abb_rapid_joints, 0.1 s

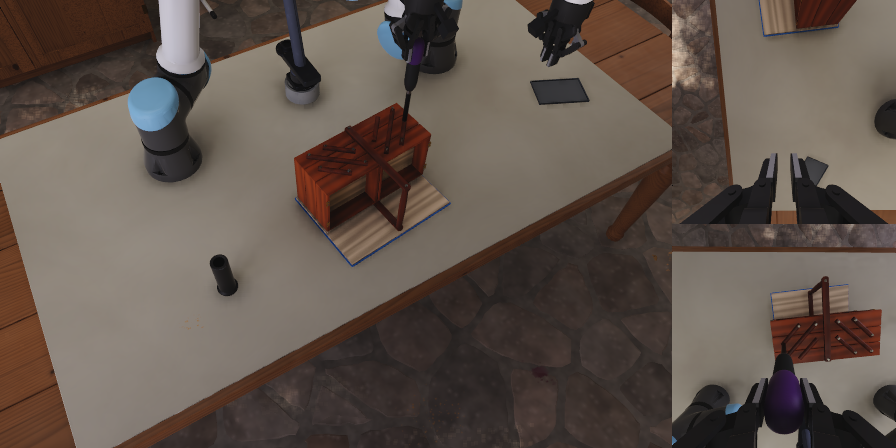R joints 45 13 70 83 90 45, 378 88 389, 0 0 -100, 0 -100 0, 34. L joints -15 -13 105 93 90 75, 477 392 322, 0 1 -100, -100 0 0, 14. Camera 1093 -509 1119, -48 27 -83, 49 87 0
T_ROB_R: MoveAbsJ [45.0,12.6,70.0,82.9,89.7,44.8], vmax, fine, tool0;
T_ROB_R: g_MoveTo 34.4;
T_ROB_L: MoveAbsJ [-14.9,-13.0,105.3,92.5,89.8,75.0], vmax, fine, tool0;
T_ROB_L: g_MoveTo 14.0;

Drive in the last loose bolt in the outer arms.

T_ROB_R: MoveAbsJ [43.4,12.7,67.7,80.7,89.5,43.2], vmax, fine, tool0;
T_ROB_R: g_MoveTo 24.6;
